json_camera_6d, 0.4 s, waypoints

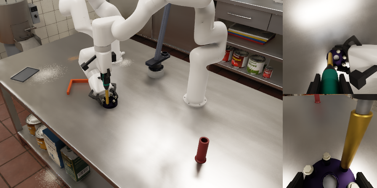R -173 30 1382, 53 81 -24, -79 36 -50, 84. L -173 -81 1249, -1 81 59, -45 -53 72, 32. Camera 861, 0 -81 -59
{"right": {"position": [-0.173, 0.030, 1.382], "rotation": [0.318, -0.455, -0.832, -0.788, 0.361, -0.499], "gripper": 0.084}, "left": {"position": [-0.173, -0.081, 1.249], "rotation": [-0.891, 0.260, -0.373, -0.455, -0.530, 0.716], "gripper": 0.032}}

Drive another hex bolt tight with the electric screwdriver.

{"right": {"position": [-0.173, 0.031, 1.383], "rotation": [0.318, -0.455, -0.832, -0.789, 0.360, -0.499], "gripper": 0.080}, "left": {"position": [-0.176, -0.080, 1.247], "rotation": [-0.891, 0.266, -0.369, -0.454, -0.528, 0.718], "gripper": 0.000}}
